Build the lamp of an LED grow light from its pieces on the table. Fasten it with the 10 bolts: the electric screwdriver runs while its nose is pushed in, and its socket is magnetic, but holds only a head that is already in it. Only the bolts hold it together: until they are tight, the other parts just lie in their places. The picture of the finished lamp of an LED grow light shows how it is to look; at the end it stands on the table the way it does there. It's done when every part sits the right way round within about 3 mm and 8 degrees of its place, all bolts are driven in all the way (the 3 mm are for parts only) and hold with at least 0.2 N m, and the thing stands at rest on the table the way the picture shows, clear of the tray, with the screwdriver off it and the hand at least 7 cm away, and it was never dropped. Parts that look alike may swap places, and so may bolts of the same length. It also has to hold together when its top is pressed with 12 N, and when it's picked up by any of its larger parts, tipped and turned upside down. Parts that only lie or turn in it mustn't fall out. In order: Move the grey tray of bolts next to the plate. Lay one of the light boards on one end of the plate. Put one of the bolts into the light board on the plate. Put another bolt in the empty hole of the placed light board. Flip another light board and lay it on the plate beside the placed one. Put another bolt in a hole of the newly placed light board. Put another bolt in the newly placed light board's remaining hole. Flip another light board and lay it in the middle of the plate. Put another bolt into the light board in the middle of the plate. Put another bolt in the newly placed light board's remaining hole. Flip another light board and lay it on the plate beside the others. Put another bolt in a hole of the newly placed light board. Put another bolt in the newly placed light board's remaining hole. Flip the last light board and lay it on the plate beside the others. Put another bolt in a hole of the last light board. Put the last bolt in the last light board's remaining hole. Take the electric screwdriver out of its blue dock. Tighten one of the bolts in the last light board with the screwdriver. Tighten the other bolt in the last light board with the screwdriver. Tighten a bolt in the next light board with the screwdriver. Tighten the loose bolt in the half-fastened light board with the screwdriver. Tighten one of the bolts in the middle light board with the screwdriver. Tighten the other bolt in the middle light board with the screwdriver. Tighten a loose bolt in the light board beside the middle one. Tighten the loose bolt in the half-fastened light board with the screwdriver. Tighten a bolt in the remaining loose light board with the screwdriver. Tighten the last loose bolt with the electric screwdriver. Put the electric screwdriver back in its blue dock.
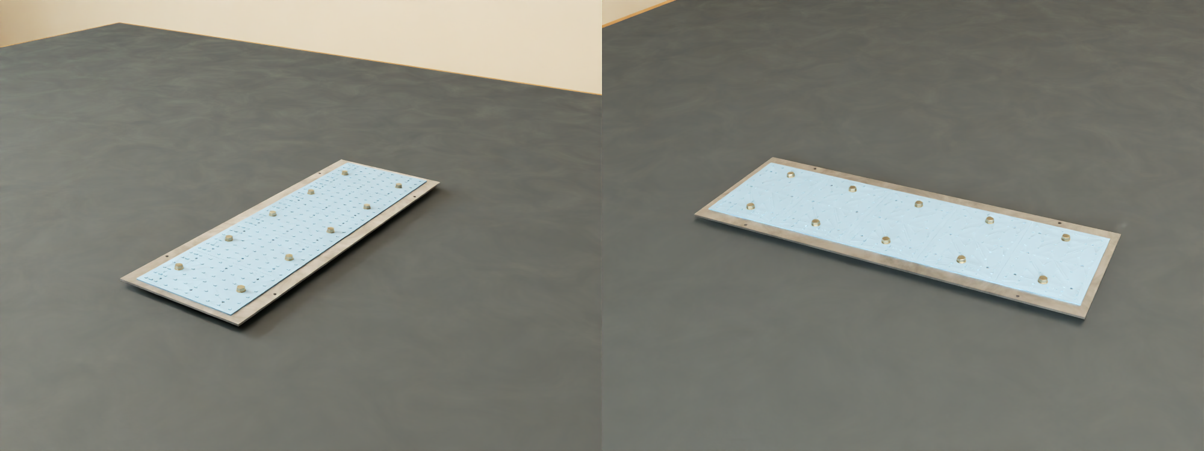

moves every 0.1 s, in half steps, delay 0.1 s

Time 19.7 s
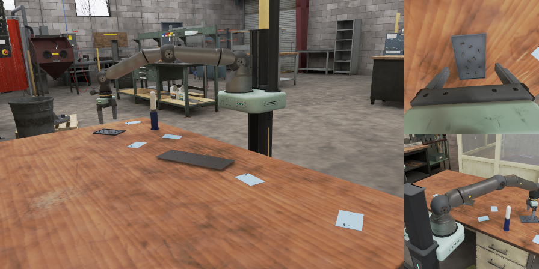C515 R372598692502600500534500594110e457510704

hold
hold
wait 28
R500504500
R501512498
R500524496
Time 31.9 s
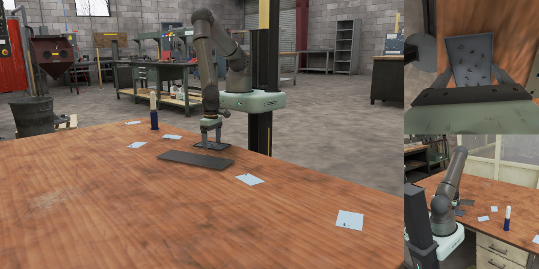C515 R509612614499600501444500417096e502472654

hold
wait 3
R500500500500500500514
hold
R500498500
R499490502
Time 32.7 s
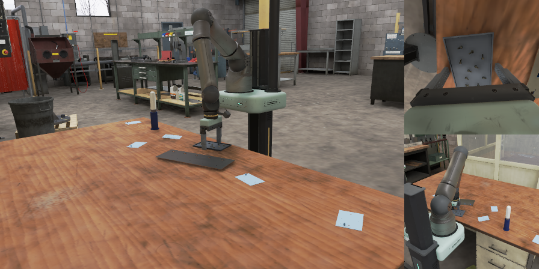C515 R509612614499600501443500418110e502472654

R499482502
R502470501
R503458499
R500460500
R498470499
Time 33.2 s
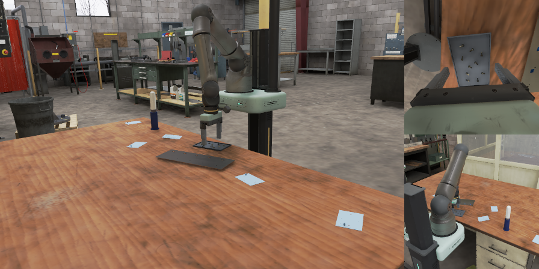C515 R509605614499600500443500418110e502466660

R500484500
R500494500
hold
hold
hold
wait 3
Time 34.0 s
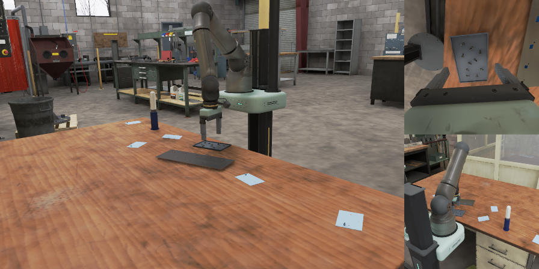C515 R509602614499600501443500418110e502465661

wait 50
R500496500500500500494
R498488499
R497478503500506500500
R493474506500518500500
R487474510500532500500
R479478513500546500500
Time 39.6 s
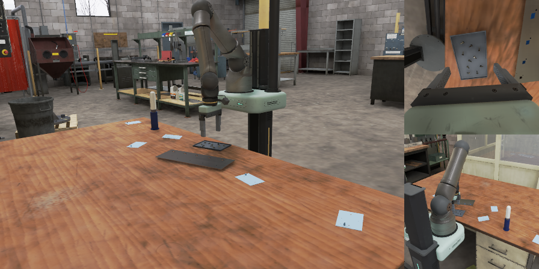C515 R507597615499600501436500423104e504461665

R474482515500556500500
R473488517500562500500
R471490518500566500500
R470492520501566498500
R470492520501564498500
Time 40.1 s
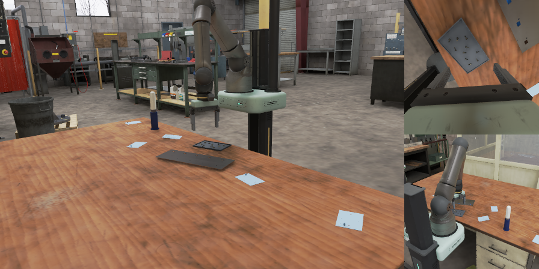C515 R500593620499600501404500471104e506456668

R468494519500566500500
R471496518500566500500
R473496519500564500500
R473496519502564501500
R473496517502564501500e502496505
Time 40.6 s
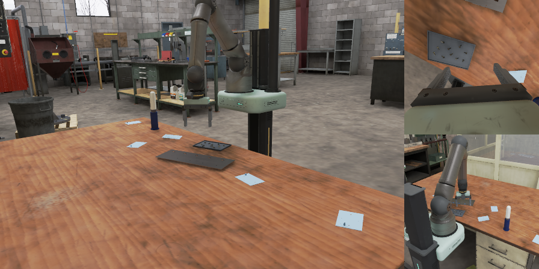C515 R492591625500600501406500534104e508454669

R473496517500566500500
R472496521500566500500
R472498521500564500500
R471498523500564500500
R470498524500564500500
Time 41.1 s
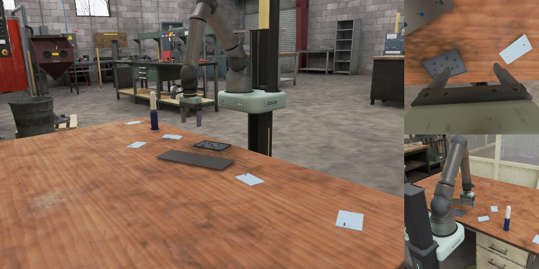C515 R484590630501600501445500584104e509453670

R474500526500564500500
R474502526500566500500
R475500524500566500500
R475500524500564500500
R477502525500564500500
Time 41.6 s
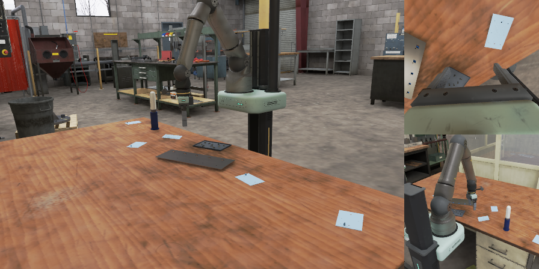C515 R477590637502600500507499600104e509453670

R477504525500566500500
R477502525502564501500
R476500527502564501500
R476500527500566500500
R478504526500566500500
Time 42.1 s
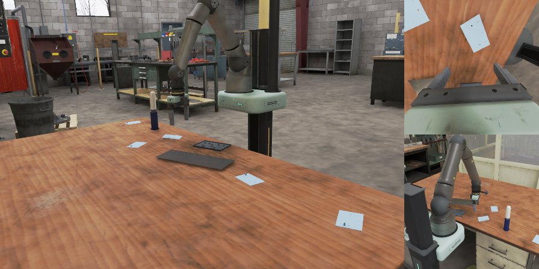C515 R470591644501600500565499576104e510454669

R478504526500564500500
R478504526500564500500
R479504528500564500500
R480504526500564500500
R480506526500560500500
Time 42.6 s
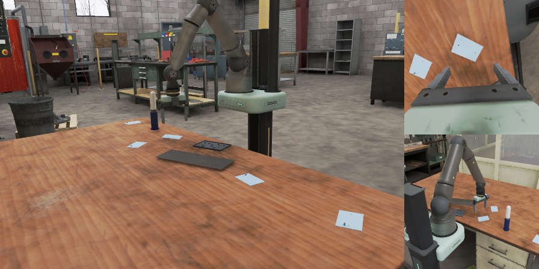C515 R464592652501600499598499522104e509456667

R482510523502552501500
R486520518502540501500
R491528511499528502500
R493532506499514502500
R499530502500504500500
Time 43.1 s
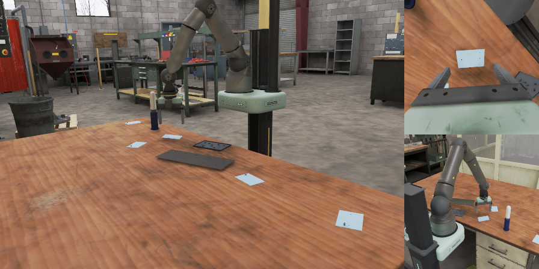C515 R460597657500600499598499482104e505460664

R500522500
R501512503
hold
R500502500
hold
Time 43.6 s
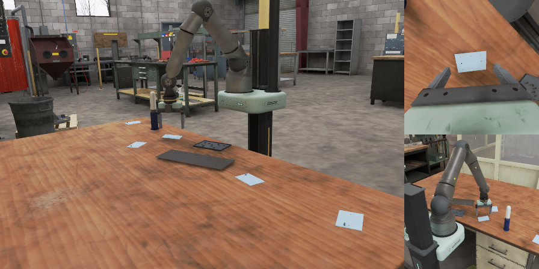C515 R460601657500600499598499481104e503462664

R500500500
hold
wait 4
R500500500500500500495
R500506500
R500516500
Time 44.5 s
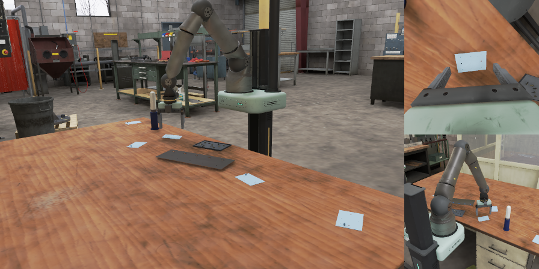C515 R460601657500600499598499481099e503463664

R501528498
R501538498499500502500
R499538497
R498532499
R500522500
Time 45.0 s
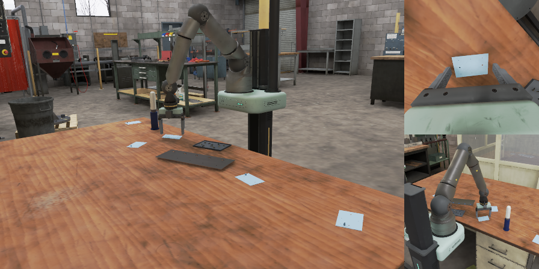C515 R460610657500600499598500482099e497469662

R500514500
R499508497
R498506499
hold
hold
